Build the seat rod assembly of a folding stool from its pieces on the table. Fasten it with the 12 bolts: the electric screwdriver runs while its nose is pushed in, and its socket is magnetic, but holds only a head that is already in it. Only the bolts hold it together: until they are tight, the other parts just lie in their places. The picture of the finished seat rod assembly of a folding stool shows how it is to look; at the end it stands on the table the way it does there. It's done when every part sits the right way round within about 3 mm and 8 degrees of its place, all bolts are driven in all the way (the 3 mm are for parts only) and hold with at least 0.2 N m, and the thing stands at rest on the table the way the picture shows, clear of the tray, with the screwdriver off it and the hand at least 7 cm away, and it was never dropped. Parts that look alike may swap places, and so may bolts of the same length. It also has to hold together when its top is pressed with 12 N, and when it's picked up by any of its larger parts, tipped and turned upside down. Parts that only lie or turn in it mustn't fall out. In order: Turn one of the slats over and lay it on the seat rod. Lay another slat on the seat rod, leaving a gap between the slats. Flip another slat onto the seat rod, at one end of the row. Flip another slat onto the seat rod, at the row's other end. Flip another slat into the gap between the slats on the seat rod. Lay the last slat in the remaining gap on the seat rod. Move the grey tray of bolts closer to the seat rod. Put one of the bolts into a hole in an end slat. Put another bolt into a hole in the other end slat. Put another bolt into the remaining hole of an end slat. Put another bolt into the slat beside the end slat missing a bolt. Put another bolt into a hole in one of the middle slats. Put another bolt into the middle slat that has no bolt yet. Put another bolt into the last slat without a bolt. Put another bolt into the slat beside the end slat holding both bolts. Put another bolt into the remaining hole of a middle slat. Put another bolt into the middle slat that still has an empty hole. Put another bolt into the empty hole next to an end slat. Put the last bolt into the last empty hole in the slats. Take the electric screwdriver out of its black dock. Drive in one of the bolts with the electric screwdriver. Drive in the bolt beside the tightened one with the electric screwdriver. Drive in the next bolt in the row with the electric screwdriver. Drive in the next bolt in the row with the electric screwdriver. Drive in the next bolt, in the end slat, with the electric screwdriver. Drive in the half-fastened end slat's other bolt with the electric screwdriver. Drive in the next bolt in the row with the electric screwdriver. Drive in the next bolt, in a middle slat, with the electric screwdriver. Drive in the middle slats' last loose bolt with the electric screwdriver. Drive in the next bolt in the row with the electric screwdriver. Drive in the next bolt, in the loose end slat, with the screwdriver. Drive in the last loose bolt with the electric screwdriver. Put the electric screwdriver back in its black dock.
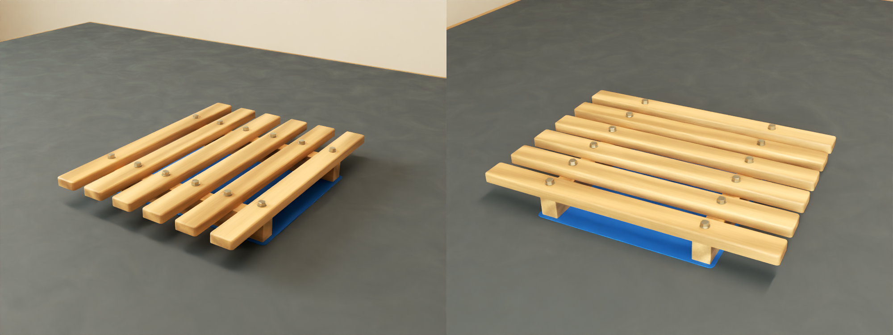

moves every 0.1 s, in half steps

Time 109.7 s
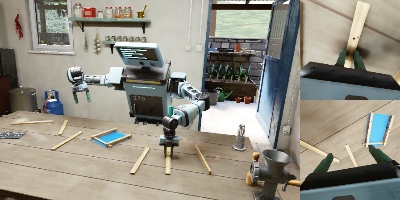C515 R383622654522597492586477455110e353593730 L531675561500600500600500491024e587602611

R515534467502494500500e496526462
R521530465500492502500e497524454 Le502506498
R519524465500492502500e498514458
R520526469503492504500e499514456
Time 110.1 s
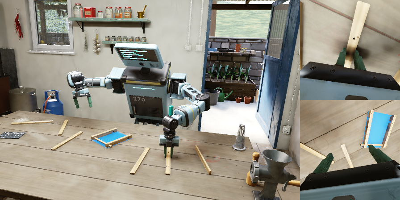C515 R387629647521598495589478459110e353598721 L532675561500600500600500491024e588603611

R520520469501490506500e501504455
R520520469501490508500e502500457
R518516471501490508500e502498457
R516512473501492510500e502494459
